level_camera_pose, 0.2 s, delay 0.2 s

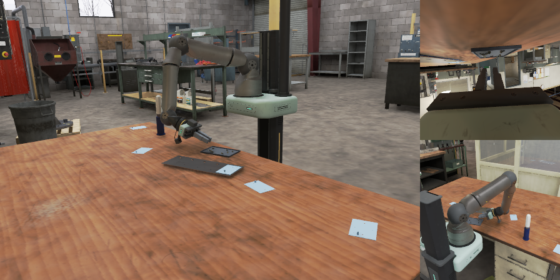R -25 395 1478, 79 38 -48, 52 0 86, 13. Base. Camera 1209, -1 26 97, 100 3 0
R494599619579538452552500586013 B500500500

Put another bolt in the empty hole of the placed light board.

R493605620578537449555500583013
